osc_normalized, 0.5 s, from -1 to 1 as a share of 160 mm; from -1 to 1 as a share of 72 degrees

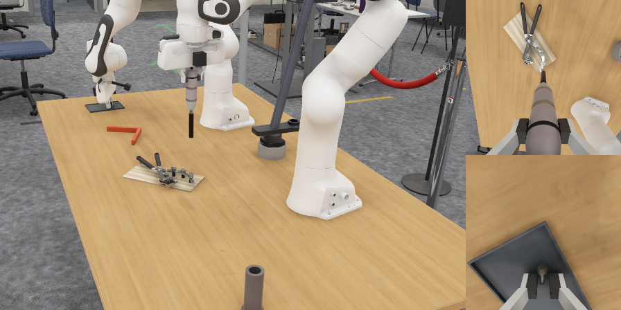R 430 -673 778, -13 6 -99, 41 91 0, 13. L 347 119 1104, 0 -2 -100, -98 -18 0, 32. Camera 856 1510 1522, -39 -83 -41, -91 41 4

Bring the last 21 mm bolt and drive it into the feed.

[-0.002, -0.002, -0.011, -0.001, 0.001, -0.003, 0.99, 0.000, 0.000, 0.000, 0.000, 0.000, 0.000, 1.00]
